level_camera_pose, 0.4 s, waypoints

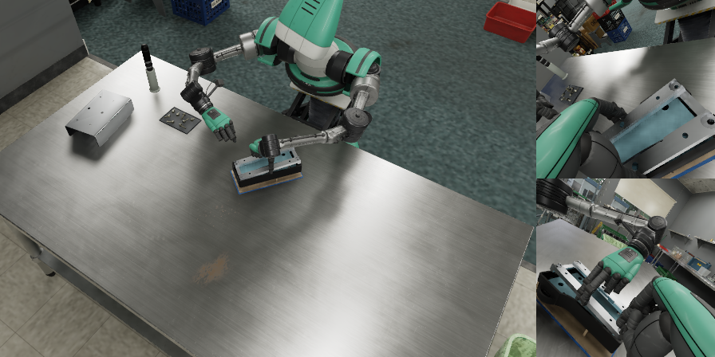R -131 1208 1171, 38 90 -21, 56 -40 -72, 0, tips 21 44 80, 18 47 124, 6 44 75, -10 40 66, -22 39 60. L -10 1264 1117, 3 100 2, 32 1 -95, 80, tips 14 -2 125, 24 -96 126, 6 -97 126, -10 -43 56, -22 -42 51. Base. Camera 1349, 0 77 63, 100 1 0
R467802543538590479556460428000t500500500i500500500m500500500r500500500l500500500 L497816529503600502532501405080t500500500i500500500m500500500r500500500l500500500 B500500500

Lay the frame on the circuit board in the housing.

L497817529503600501532501405065t503466498i499518501m500515499
